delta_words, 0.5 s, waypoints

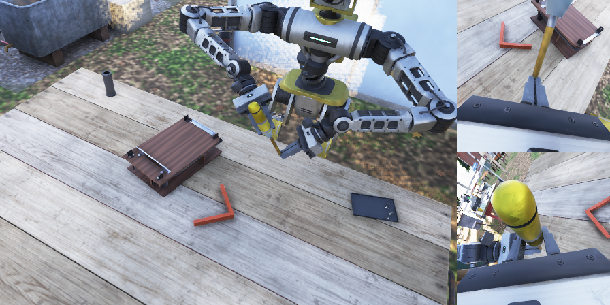R 150 661 788, 42 51 -75, -86 49 -15, 33. L 227 775 796, -73 68 -5, -7 0 100, 2. Base. Camera 921, 4 70 71, 100 -6 0

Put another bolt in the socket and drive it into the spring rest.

R right 3 down 3 away 1 tipaway 0 close 10 L right 2 down 2 tipleft 1 close 2 B500500500
